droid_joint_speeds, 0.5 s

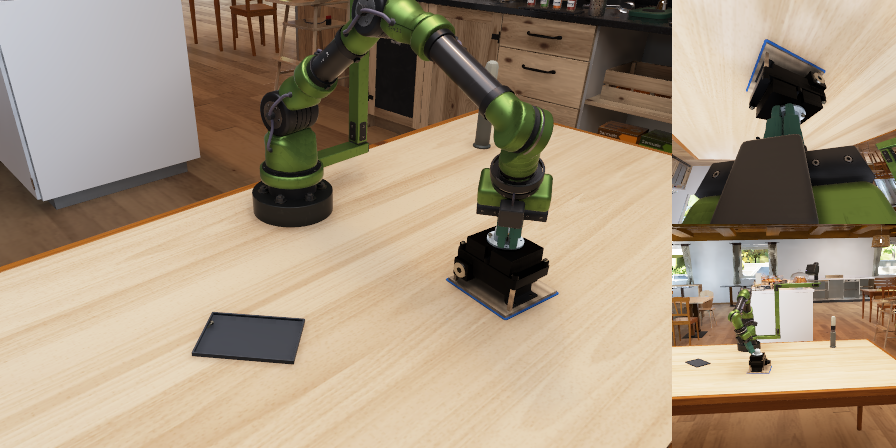R joints -5 44 -14 71 0 98 14, 484 46 122, -18 36 -92, -86 -51 -3, 6. Camera 875 -647 553, -66 58 -48, 66 75 0

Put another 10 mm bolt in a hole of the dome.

[0.00, 0.01, 0.00, 0.02, 0.02, -0.04, 0.01, 0.95]
